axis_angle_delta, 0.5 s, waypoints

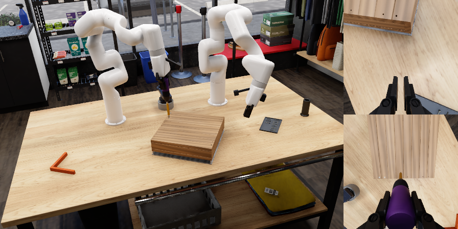R 354 -74 325, 7 13 -99, 81 -58 -1, 36. L 451 337 127, 3 -34 -94, -91 38 -17, 10. Camera 1753 -376 946, -85 20 -49, 26 96 -6

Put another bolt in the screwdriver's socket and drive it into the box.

right position: -2.0 -1.7 -1.4; rotation: -0.97 0.26 0.00 2.1; gripper: 0.0
left position: -2.0 11.4 -2.5; rotation: 0.90 -0.23 -0.38 24.0; gripper: 1.0
